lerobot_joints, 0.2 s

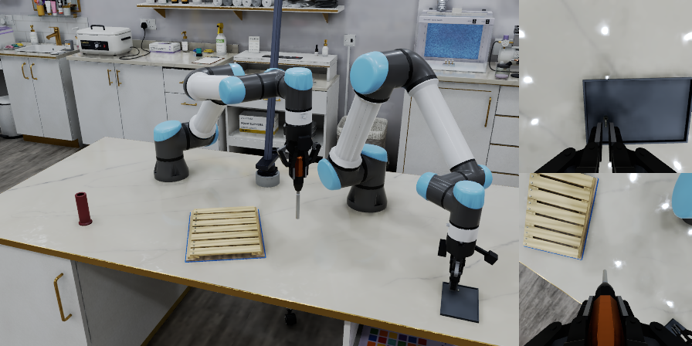R joints 49 46 33 80 90 11, 479 268 294, 1 2 -100, -62 79 1, 30. L joints -49 23 113 136 90 -141, 518 736 33, 0 0 -100, 100 -4 0, 8. Camera 1807 642 905, -85 -32 -41, -34 94 -2
{"right_j1.pos": 49.0, "right_j2.pos": 46.0, "right_j3.pos": 33.1, "right_j4.pos": 80.0, "right_j5.pos": 89.7, "right_j6.pos": 10.7, "right_grip.pos": 35, "left_j1.pos": -48.6, "left_j2.pos": 22.9, "left_j3.pos": 112.9, "left_j4.pos": 135.7, "left_j5.pos": 90.0, "left_j6.pos": -140.6, "left_grip.pos": 9}

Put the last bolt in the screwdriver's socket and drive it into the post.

{"right_j1.pos": 49.0, "right_j2.pos": 46.0, "right_j3.pos": 32.9, "right_j4.pos": 79.9, "right_j5.pos": 89.8, "right_j6.pos": 10.8, "right_grip.pos": 25, "left_j1.pos": -48.6, "left_j2.pos": 23.2, "left_j3.pos": 113.1, "left_j4.pos": 136.3, "left_j5.pos": 90.0, "left_j6.pos": -140.6, "left_grip.pos": 11}
